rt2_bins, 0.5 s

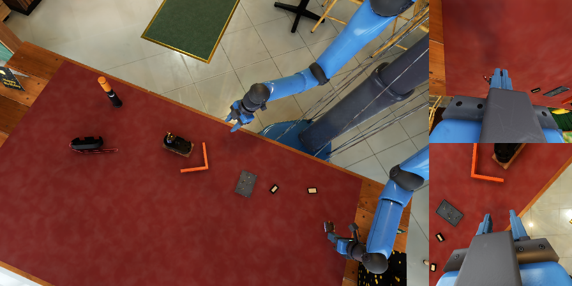R 507 -311 177, 36 -8 -93, -21 -98 0, 40. L 466 333 74, -11 -30 -95, 72 -68 13, 4. Base. Camera 875 -95 1154, -25 -19 -95, -77 64 7

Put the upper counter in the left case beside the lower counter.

0 128 128 128 128 128 128 145 135 122 138 185 98 146 255 128 128 128
